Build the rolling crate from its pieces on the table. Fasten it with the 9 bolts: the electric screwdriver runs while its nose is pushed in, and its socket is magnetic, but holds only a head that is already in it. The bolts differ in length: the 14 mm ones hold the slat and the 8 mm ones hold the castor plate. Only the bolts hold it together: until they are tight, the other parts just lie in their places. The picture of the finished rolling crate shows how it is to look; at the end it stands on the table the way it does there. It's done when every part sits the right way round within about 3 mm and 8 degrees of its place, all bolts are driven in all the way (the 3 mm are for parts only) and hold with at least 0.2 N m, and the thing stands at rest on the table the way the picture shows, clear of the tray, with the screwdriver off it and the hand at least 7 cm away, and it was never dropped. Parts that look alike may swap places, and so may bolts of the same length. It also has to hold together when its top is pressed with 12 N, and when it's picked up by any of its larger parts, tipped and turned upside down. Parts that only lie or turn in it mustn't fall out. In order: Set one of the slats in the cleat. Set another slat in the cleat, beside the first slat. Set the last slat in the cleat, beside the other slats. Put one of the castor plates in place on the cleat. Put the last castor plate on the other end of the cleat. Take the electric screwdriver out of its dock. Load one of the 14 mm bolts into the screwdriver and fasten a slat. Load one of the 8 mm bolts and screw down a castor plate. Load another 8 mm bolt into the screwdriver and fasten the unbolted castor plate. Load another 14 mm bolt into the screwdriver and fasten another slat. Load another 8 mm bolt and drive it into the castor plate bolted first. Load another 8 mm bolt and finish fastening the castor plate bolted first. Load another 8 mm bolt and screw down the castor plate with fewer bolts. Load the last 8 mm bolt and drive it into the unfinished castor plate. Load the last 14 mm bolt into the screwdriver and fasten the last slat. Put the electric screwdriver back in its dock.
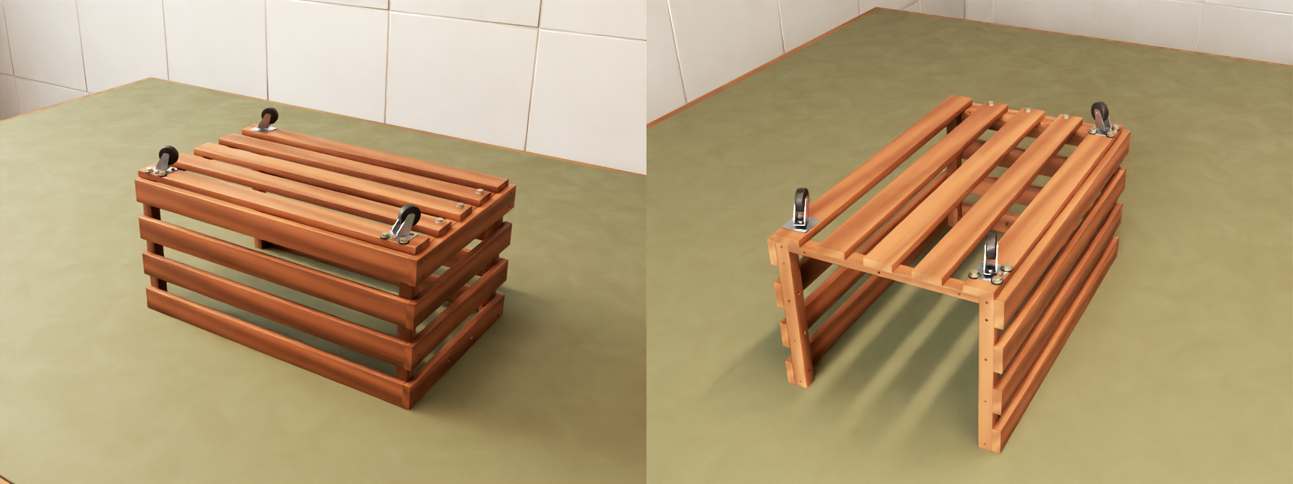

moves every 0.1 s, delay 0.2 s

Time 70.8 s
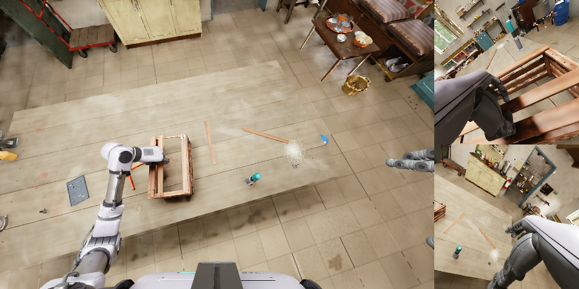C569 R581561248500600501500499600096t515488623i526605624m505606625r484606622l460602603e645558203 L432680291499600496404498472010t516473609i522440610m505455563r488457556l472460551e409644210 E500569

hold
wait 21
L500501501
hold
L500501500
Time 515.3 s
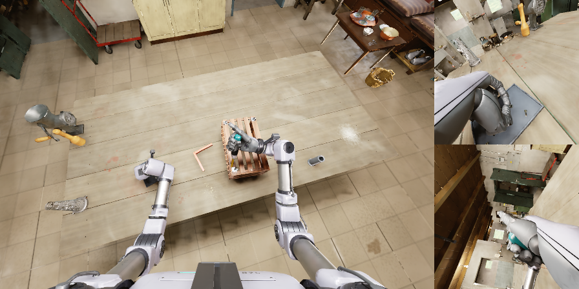C569 R509628297426456449437518575000t568594579i521532569m505529562r490528560l473539571e565650221 L397711293495598520598500522000t516460608i521449610m505456568r488459560l473462555e438652209 E500569

hold
hold
hold
hold
hold
hold
hold
hold
hold
hold
hold
hold
hold
hold
Li500503498
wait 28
R500498501 L503499500500501499500
R500496502 L507496501501504497500
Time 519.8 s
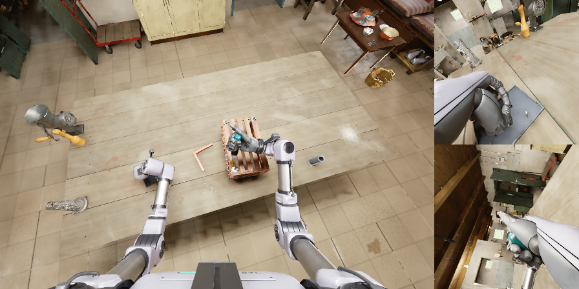C569 R509628297426456449437518575000t568594579i521532569m505529562r490528560l473539571e565650221 L397710293495598520598500522000t516460608i521449610m505456567r488459560l473462555e438652209 E500569

R499493502 L514492502501508493500
R499491503501500500500 L522488503501513489500
R498490502503499502500 L529484504501517485500
R496490501505498504500 L534481505501520482500
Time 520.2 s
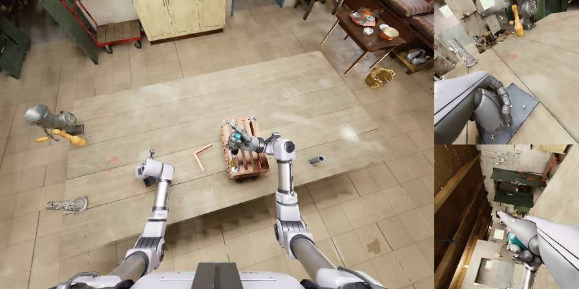C569 R509626298426456449437518575000t568594579i521532569m505529562r490528560l473539571e564650221 L402707294504598521599493514000t516460608i521449610m505456567r488459560l473462555e439652207 E500569

R494493498507497505500 L535480505501522481500
R492496496509495507500 L535481504502522481500
R491497494511494508500 L537483505502522481500
R490497494512494509500 L538483507501522481500
